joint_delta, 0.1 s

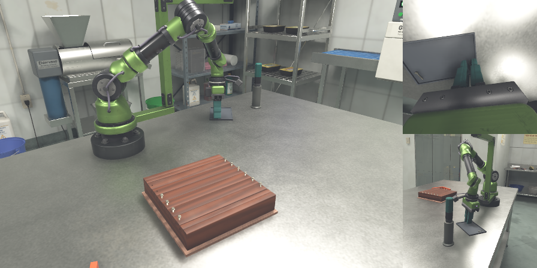R joints -54 51 52 100 -71 73 -126, 15 420 17, 11 -9 -99, 79 -60 14, 11. Camera 847 -312 432, -72 56 -41, 62 78 -2

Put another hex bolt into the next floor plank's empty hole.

R500500500500500500500489
